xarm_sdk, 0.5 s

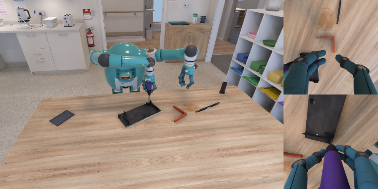R 365 165 903, -5 2 -100, -71 -70 2, 24, tips 0 -20 144, 12 20 145, -12 22 145. L 521 378 1023, 0 0 -100, 91 41 0, 24, tips 0 21 145, 12 -20 147, -12 -20 147. Base. Camera 1442 -45 1586, -83 12 -55, 14 99 0
right.set_servo_cartesian([365.0, 165.2, 903.4, 178.7, 2.8, -45.5])
right.set_gripper_position(160)
right.move_thumb(0.0, -19.7, 143.6)
right.move_index(11.5, 20.3, 145.2)
right.move_middle(-11.5, 21.7, 145.3)
left.set_servo_cartesian([520.5, 378.5, 1022.6, 179.9, -0.1, 113.9])
left.set_gripper_position(160)
left.move_thumb(0.0, 20.9, 145.3)
left.move_index(11.5, -20.0, 146.5)
left.move_middle(-11.5, -19.8, 146.7)
base.move(0.0, 0.0, 0.0)

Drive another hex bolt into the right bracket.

right.set_servo_cartesian([365.3, 163.3, 890.0, 178.3, 2.5, -45.5])
right.set_gripper_position(60)
right.move_thumb(0.0, 7.6, 130.1)
right.move_index(11.5, -1.8, 137.3)
right.move_middle(-11.5, -1.6, 137.3)
left.set_servo_cartesian([521.6, 378.9, 1022.5, 179.9, -0.1, 113.9])
left.set_gripper_position(162)
left.move_thumb(0.0, 21.6, 145.4)
left.move_index(11.5, -20.1, 146.5)
left.move_middle(-11.5, -20.6, 146.8)
base.move(0.0, -0.1, 0.0)
